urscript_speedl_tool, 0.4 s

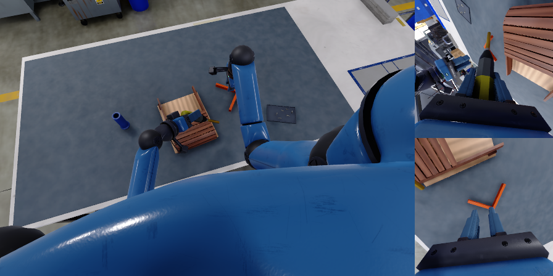R 99 694 525, -5 97 24, -19 -25 95, 24. L -56 672 366, 56 47 68, -73 66 14, 38. Base. Camera 880, 0 93 37, 100 0 0

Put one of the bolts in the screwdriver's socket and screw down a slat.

speedl(in_tool([0.000, 0.000, 0.000, 0.00, 0.00, 0.00]), a=5) # right
rq_move(189) # right
speedl(in_tool([0.000, 0.000, 0.000, 0.00, 0.00, 0.00]), a=5) # left
rq_move(179) # left
set_base([0.000, -0.111, -0.004])
